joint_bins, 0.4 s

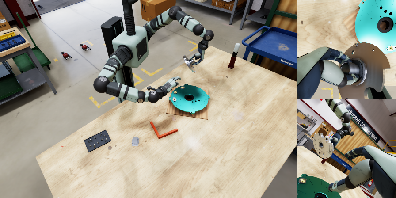R joints 125 76 35 109 -18 -40 -81, 472 -202 200, 17 74 -64, 38 55 74, 73, tips 12 -4 104, 20 82 106, 5 82 105, -8 34 55. L joints 131 -2 30 65 39 -78 14, 501 50 214, -71 -39 -59, -52 -28 81, 27, tips 14 -19 104, 20 -58 106, 5 -58 105, -9 -36 47. Torso joints 629. Base. Camera 776 -1027 983, -36 59 -72, 88 46 -7

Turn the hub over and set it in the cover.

98 129 133 132 82 129 135 233 128 128 128 128 128 128 128 128 128 128 128 128 114 146 160 127 147 124 159 37 128 128 128 128 128 128 128 128 128 128 128 128 128 128 128 128
